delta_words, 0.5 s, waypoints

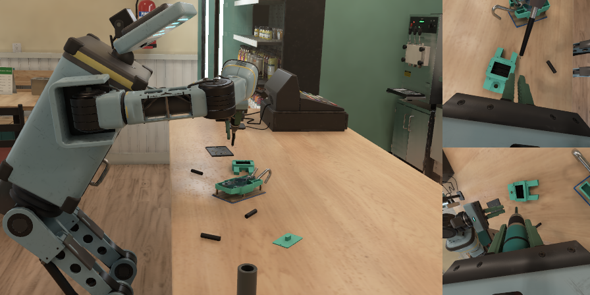R 63 346 1741, -5 81 58, 8 58 -81, 37. L 49 455 1897, 6 80 -60, -100 1 -10, 9. Base. Camera 578, 1 26 97, 100 -2 0

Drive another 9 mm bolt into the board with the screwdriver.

R left 25 down 3 near 119 tipnear 25 tipright 3 close 37 L up 1 tipaway 0 open 1 B500500500
